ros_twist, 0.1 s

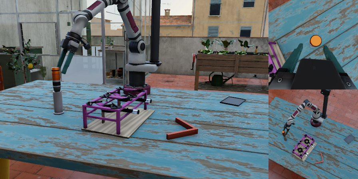R 446 -242 201, 35 -27 -90, -60 -80 0, 64. Camera 1343 339 364, -94 -25 -24, -26 97 1

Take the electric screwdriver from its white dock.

twist: {linear: {x: 0.043, y: -0.044, z: -0.119}, angular: {x: 0.00, y: 0.00, z: 0.00}}
gripper: {position: 0.046}
